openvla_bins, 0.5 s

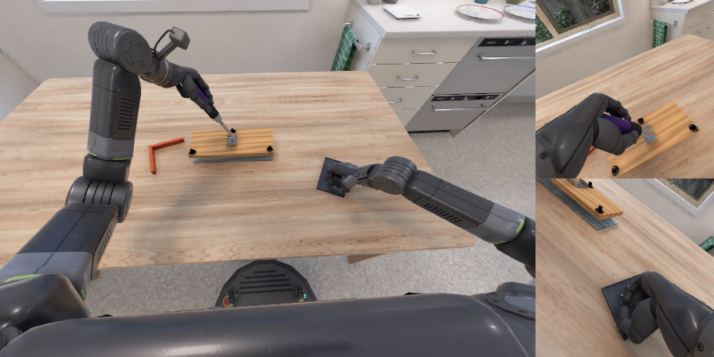R 226 30 634, -16 60 78, -29 -79 54, 1, tips 18 35 106, 18 59 108, 6 43 74, -10 40 66, -22 39 60. L -180 -216 530, 35 54 76, 0 82 -58, 21, tips 24 -29 124, 23 -65 125, 5 -64 125, -10 -43 56, -22 -42 51. Base. Head -3 53. Camera 554, 0 -53 -85

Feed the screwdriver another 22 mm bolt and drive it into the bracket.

128 129 129 128 128 128 2 128 128 128 128 128 128 128 128 128 128 128 128 128 128 128 128 126 126 128 128 128 15 127 128 128 128 128 128 128 128 128 128 128 128 128 128 128 128 128 128 128 128
